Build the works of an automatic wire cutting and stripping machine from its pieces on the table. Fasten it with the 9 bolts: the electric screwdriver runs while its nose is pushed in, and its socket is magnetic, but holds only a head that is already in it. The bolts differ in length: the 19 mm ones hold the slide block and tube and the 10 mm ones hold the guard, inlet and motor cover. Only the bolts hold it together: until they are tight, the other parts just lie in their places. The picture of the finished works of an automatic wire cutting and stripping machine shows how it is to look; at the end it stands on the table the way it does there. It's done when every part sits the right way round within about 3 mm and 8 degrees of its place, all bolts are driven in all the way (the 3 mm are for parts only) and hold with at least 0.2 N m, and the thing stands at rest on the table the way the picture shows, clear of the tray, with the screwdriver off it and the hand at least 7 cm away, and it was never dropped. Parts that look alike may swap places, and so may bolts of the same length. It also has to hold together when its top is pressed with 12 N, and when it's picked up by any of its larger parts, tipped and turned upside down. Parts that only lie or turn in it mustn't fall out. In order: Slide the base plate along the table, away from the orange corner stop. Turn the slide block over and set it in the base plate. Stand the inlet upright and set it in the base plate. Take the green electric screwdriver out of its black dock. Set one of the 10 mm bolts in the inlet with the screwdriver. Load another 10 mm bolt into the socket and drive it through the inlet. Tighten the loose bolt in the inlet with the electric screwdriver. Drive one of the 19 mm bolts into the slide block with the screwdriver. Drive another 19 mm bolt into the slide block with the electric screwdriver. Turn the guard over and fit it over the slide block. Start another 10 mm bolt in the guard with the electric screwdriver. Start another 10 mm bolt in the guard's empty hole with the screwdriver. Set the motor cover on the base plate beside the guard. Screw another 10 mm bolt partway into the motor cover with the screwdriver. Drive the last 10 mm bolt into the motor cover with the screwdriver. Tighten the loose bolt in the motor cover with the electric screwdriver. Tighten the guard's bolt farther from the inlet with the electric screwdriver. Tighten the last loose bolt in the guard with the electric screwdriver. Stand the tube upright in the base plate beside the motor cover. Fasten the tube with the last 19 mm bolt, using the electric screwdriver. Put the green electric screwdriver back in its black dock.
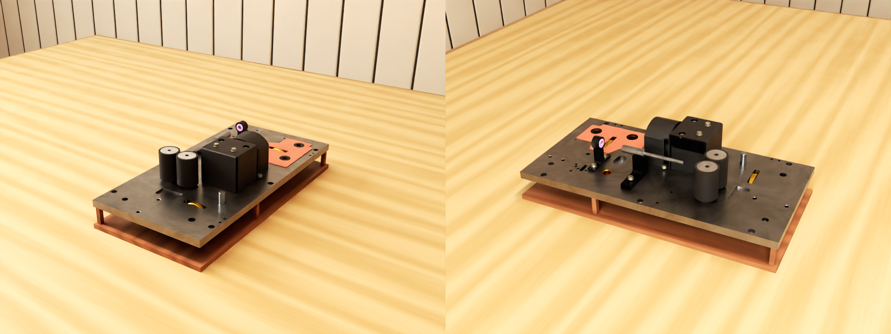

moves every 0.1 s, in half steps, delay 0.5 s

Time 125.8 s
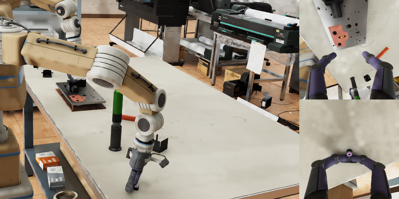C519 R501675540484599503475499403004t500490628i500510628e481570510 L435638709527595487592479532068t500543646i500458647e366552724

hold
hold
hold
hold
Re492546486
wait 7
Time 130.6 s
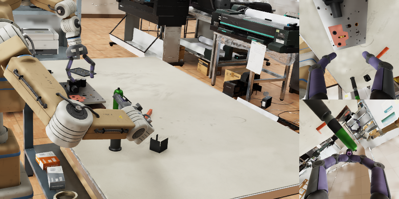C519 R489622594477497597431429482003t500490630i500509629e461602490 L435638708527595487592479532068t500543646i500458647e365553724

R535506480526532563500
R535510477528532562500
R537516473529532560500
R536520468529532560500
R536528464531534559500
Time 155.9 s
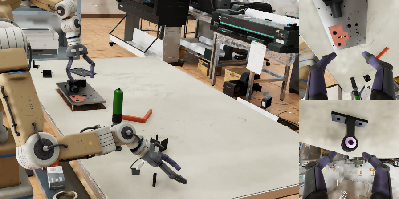C519 R538665555580558514483500598063t500460646i500540646e438630504 L435638708526595487592479532068t500543646i500458647e365553724

R493496433458424503500t500525490i500467484
R489496444456422497500t500487506i500518508
R484496462454424491500t500484507e531438465
R479494478452426485500
R471494491449428481500t500494501
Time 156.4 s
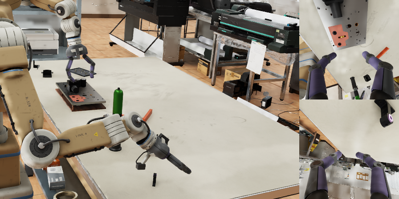C519 R540656546572564526457513589026t500477644i500520644e442623496 L435638708527595487592479532068t500543646i500458647e365553724

R467494502445430479500
R465496510443432477500
R464496519443436477500
R460498527441438476500e517494510
R458498533436438477500
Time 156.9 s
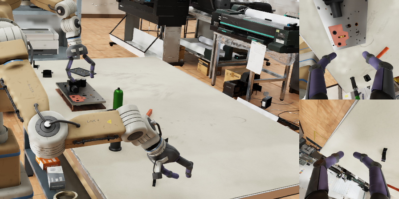C519 R537655534554575539416543533028t500477646i500521646e450606483 L435638708526595487592479532068t500543646i500458647e365553724

R456498537436440480500
R455496540434444484500e549498546
R455494543433446487500e563488563
R464492539442454488500e567474565
R472494533457464492500e567452558
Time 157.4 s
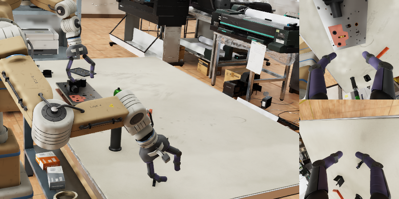C519 R528655537549582529430557457033t500475646i500524647e453599480 L435638708526596487592479532068t500543646i500458647e366553724

R477498527466474495500
R480500517470480497500
R482498513474482499500
R488496507482488499500e534444547
hold
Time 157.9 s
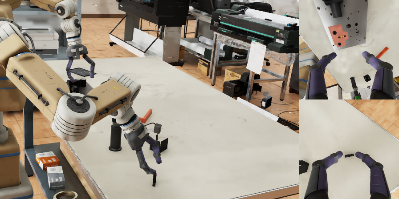C519 R518655547554584506473524407033t500475646i500524647e465596492 L435638708526596487592479532068t500543646i500458647e366552724

hold
hold
hold
R497498500498500501500
hold
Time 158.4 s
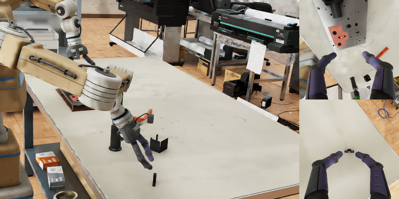C519 R514655551557582496492501400033t500475646i500524647e477581504 L435638709526595487592479532068t500543646i500458647e365553724

hold
hold
hold
hold
hold
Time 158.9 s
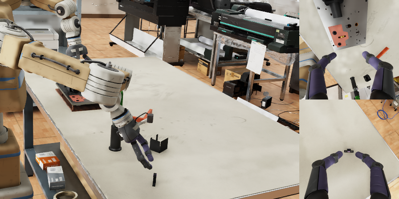C519 R513655551557582495492500400033t500475646i500524647e478580505 L435638708527595487592479532068t500543646i500458647e365553724

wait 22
R500504500
R502512499e500498500
R506522498500500503500
R510530500e499502498
R512538499500498503500
R512536499
R509530499
R507522500
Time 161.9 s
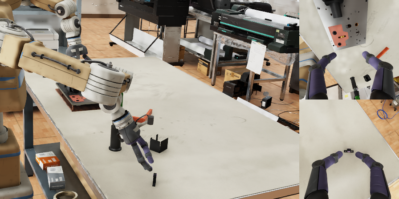C519 R514657551557582495492499400033t500475646i500524647e478580506 L435638708527595487592479532068t500543646i500458647e365553724

R504512499e499516498
R502506499
R499502498
hold
hold
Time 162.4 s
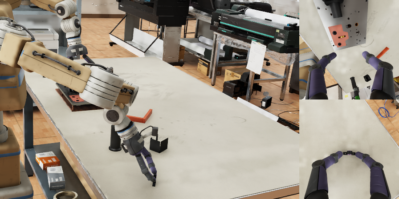C519 R517666551555583495492499400033t500475646i500524647e477582506 L435638708526595487592479532068t500543646i500458647e366552724

hold
Rt500505500i500494500
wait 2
Rt500504500i500494499
Rt500504500i500494499
Rt500504500i500494500
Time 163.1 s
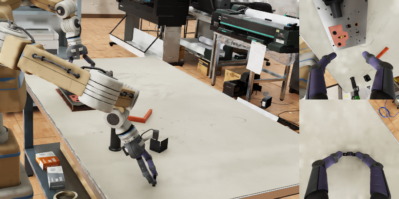C519 R518668551555583495493499400033t500475646i500524647e477585505 L435638708527595487592479532068t500543646i500458647e365553724

Rt500504500i500495500
Rt500504500i500496500
Rt500504500i500495500
Rt500505500i500495500
Rt500505500i500495500
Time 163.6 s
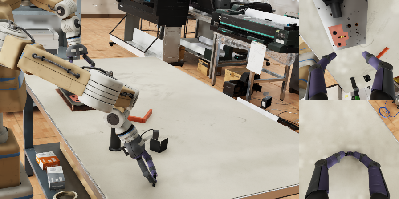C519 R518668551555583495493499400018t500482646i500516646e477585505 L435638708526595487592479532068t500543646i500458647e365553724

Rt500501500i500497499
Rt500504498i500493496
Rt500507496i500488494
Rt500508496i500488494
Rt500509496i500488495
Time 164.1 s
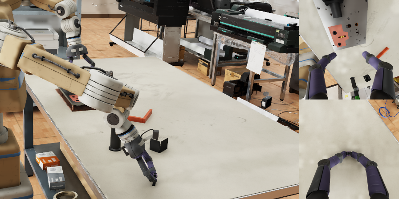C519 R518668551555583495493499400006t500488646i500510647e477585505 L435638708526595487592479532068t500543646i500458647e365553724

Rt500508497
hold
hold
hold
hold
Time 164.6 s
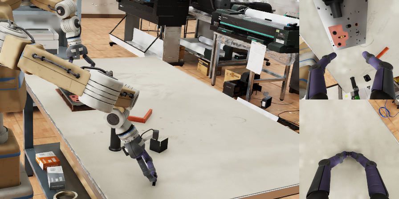C519 R518668551555583495493499400003t500489646i500508646e477585505 L435638708526595487592479532068t500543646i500458647e365553724

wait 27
R500494500
R500490500
R500476497503502500500
R499460496503508500500
R501438494507516500500
R503420498512526499500e513448515
R503406498516538498500e519424526
R501394504520548497500e521396542
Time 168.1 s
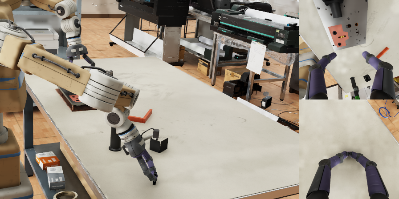C519 R518667551555583495493499400003t500489646i500508646e477584505 L435638708526595487592479532068t500543646i500458647e365553724

R498392507524556495500e515380548
R499388506525562494500e504372549 Le503504498
R498396507528564494500
R493404510528564494500
R491406521531566495500e475400550
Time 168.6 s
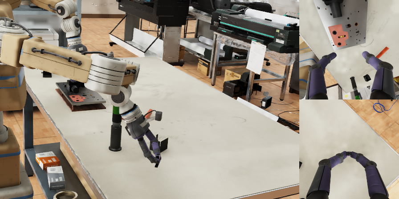C519 R519649550554584492471510405003t500489646i500508646e479574506 L435638708526596487592479532068t500543646i500458647e365552724

R487420529531566495500e470408557
R486428535532566496500e466418559
R485436541532562496500e465426558
R484444546534564495500e462436560
R484452549535564497500e469454555
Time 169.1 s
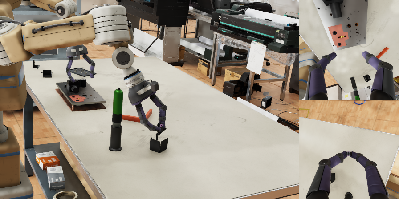C519 R518623553553584485429533438002t500489646i500508646e479545516 L435638709527595487592479532068t500543646i500458647e365553724

R482458553536562498500e473468552
R480462557534562500500
R475468558536562501500e486490542
R474474559537562503500e485490541
R474482559536560506500
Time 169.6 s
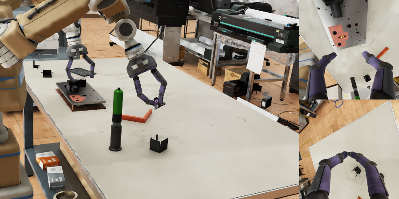C519 R515607563546587481412547497002t500489646i500508646e470524529 L435638709526595487592479532068t500543646i500458647e365553724

R473486562535562507500e496504535
R472494563534562510500t500508496
R472496563535562511500
R472500560535560514500e502510523
R470504561535560517500
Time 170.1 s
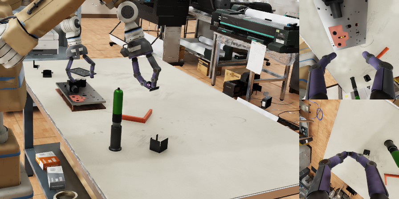C519 R509599579536592486427537557002t500489646i500508646e464518540 L435638709526595487592479532068t500543646i500458647e365553724

R470510564533560521500
R472518563531558522500
R473520564529558523500
R470518564530560528500
R470518561530558530500
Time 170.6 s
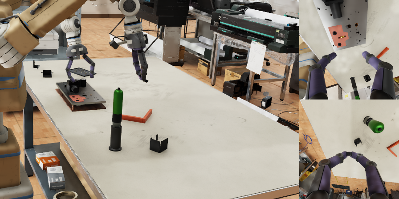C519 R501599596522597499469508595002t500490645i500508646e464520547 L435638709526595487592479532068t500543646i500458647e365553724

R472524557528556532500
R474528556526556536500e527552500
R476530555524554540500
R475534553523554542500
R475536548522552543500
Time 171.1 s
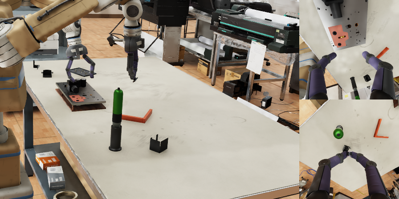C519 R493604615505598517523482596002t500490645i500508646e469528551 L435638709527595486592479532068t500543646i500458647e365553724

R476536542519548543500
R480532537517542540500
R484524529512532531500
R489516518508520521500
R494508509505512514500
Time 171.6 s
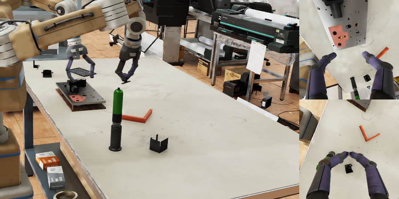C519 R486612630487591539571481568002t500490645i500508646e476542551 L435638709527595486592479532068t500543646i500458647e365553724

hold
hold
hold
R498498497
hold
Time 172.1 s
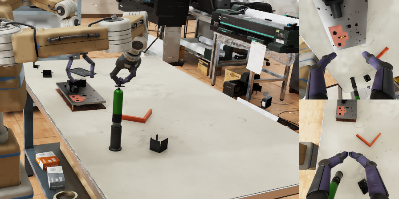C519 R482618639476581553590499543002t500490645i500508646e480557549 L435638709527595486592479532068t500543646i500458647e365553724

B500502500
B500508500
B500517500
B500528500
B500539500
B500548500
B500556500
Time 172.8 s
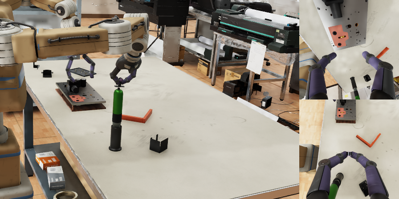C519 R482618640475580554591500542002t500490645i500508646e481558549 L435638709527595487592479532068t500543646i500458647e365553725

B501562500
B501566501
B500571501
Rt500507497 B500571500
B501569500
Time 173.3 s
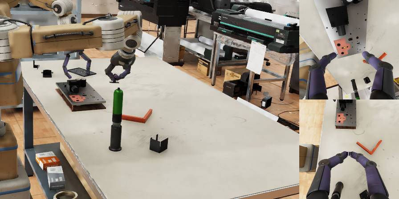C519 R475618654475580554591500542002t500490645i500508646e473558564 L428638723526596487592479532068t500543646i500458647e358553739

B501569500
B500564501
B500559500
B500551500
B500542500
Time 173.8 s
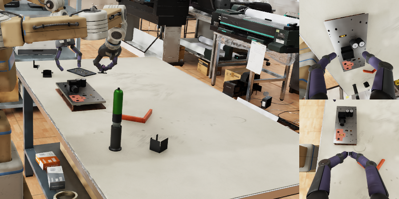C519 R459618685475581554591500542002t500490645i500508646e458558594 L412638754527595486592479533068t500543646i500458647e342553769

B500533501
B500522500
B500510500
hold
hold
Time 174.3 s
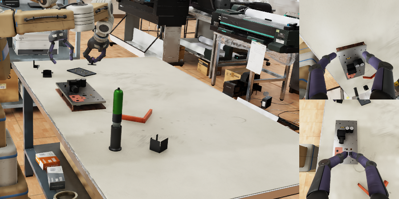C519 R445618713475581554591500542002t500490645i500508646e444558622 L398638782527595486592479533068t500543646i500458647e328553797

hold
hold
hold
hold
hold
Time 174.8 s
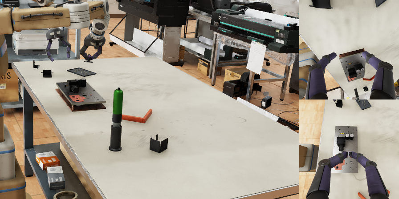C519 R441618721475580554591500542002t500490645i500508646e440558631 L393638791527595487592479533068t500543646i500458647e324553806

hold
hold
hold
hold
hold
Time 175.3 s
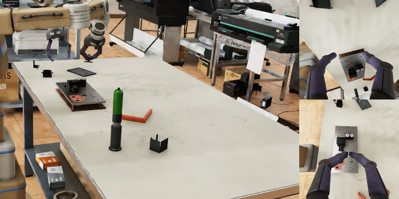C519 R441618722475581554591500542002t500490645i500508646e439558631 L393638791527595486592479533068t500543646i500458647e323553806

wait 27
R499500496
R499506496
R501516494503500500500
R502526493
R504536492504500502500
R504544492506502501500
R503548490506502501500
R501548492
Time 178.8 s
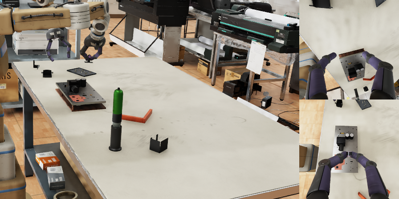C519 R441619721475580554591500542002t500490645i500508646e440559631 L394638791527595487592479533068t500543646i500458647e323553806

R501548494504500502500
R500550497
R498550497
R496550495
R496546495
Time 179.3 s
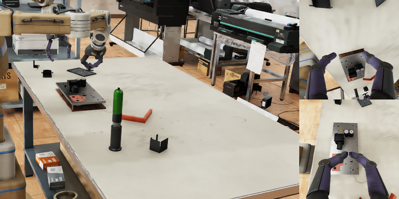C519 R442629720475578557591499542002t500490645i500508646e441566628 L394638791527595487592479533068t500543646i500458647e323553806

R499548496i500487494
R499544496
R501536494
R501526494e496510508
R498518497
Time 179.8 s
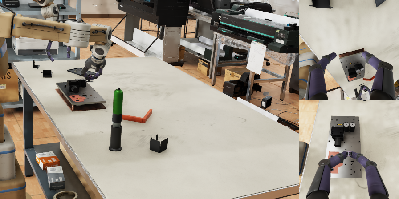C519 R442643720473577558591500542002t500490645i500508646e440575629 L394638791527595487592479533068t500543646i500458647e323553806

R498508497
hold
hold
R498498497
hold
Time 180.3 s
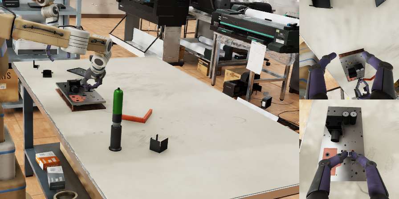C519 R443654719473577558591500542002t500490645i500508646e439581630 L394638791527595487592479533068t500543646i500458647e323553806

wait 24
R499494496496500498500
R499494496494500495500
R498494497491500494500
R498494497492500496500
R498494497495500496500
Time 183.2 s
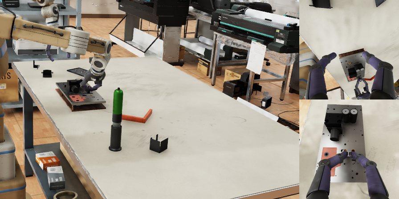C519 R442655719474577558591500542002t500490645i500508646e439581630 L394638791527595487592479533068t500543646i500458647e323553806

hold
R498498497
hold
hold
hold
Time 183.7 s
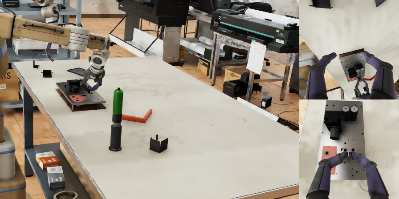C519 R443654719477581553591499542002t500490645i500508646e439579632 L394638791527595487592479533068t500543646i500458647e323553806

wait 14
R498498497
R499500498
R499502498
R497502500
R499504498500498500500
R499504498
R499502496
R498502497
hold
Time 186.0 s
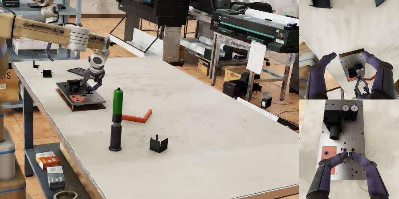C519 R442655719477582553591499542002t500490645i500508646e438579633 L394638791527595487592479533068t500543646i500458647e323553806

R498502497
hold
hold
hold
hold
